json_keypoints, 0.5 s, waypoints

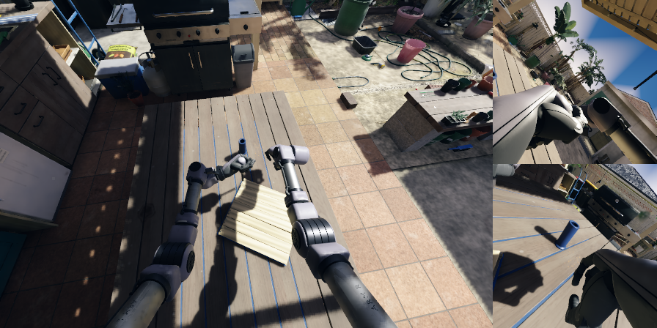R 684 -135 831, 0 1 -100, 87 49 0, 5, tips 15 32 108, 22 61 110, 5 44 74, -11 40 66, -27 37 59. L 569 -40 983, -35 -93 11, -93 35 -7, 0, tips 35 -62 104, 21 -37 69, 5 -36 69, -11 -32 63, -26 -32 57. Base. Head 0 60. Camera 227 0 1605, 50 0 -87, 0 -100 0
{"right": {"points": [683.7, -135.7, 950.8, 672.5, -141.0, 830.7, 694.7, -128.5, 830.8], "thumb": [15.4, 31.9, 108.4], "index": [22.1, 61.0, 109.7], "middle": [5.0, 43.6, 74.2], "ring": [-11.3, 40.3, 65.7], "little": [-27.0, 37.3, 59.5]}, "left": {"points": [611.2, 71.8, 970.1, 559.3, -36.2, 982.5, 578.0, -43.2, 984.0], "thumb": [35.2, -62.5, 103.6], "index": [21.0, -36.6, 69.4], "middle": [5.0, -35.7, 68.7], "ring": [-10.6, -31.8, 63.3], "little": [-26.0, -32.3, 57.4]}, "base": [0.0, 0.0, 0.000], "head": [-0.002, 1.048]}

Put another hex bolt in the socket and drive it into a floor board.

{"right": {"points": [684.2, -135.7, 950.9, 672.7, -141.0, 830.9, 695.0, -128.5, 830.9], "thumb": [15.5, 32.0, 108.7], "index": [21.9, 61.0, 110.0], "middle": [5.0, 43.8, 73.4], "ring": [-11.4, 40.4, 65.5], "little": [-27.2, 37.1, 58.8]}, "left": {"points": [608.2, 75.2, 961.1, 556.3, -32.9, 972.8, 575.0, -39.8, 974.3], "thumb": [34.4, -64.7, 102.1], "index": [20.0, -43.6, 56.4], "middle": [8.0, -43.5, 57.9], "ring": [-9.6, -44.5, 55.2], "little": [-25.9, -41.2, 48.7]}, "base": [-0.2, 0.1, 0.000]}
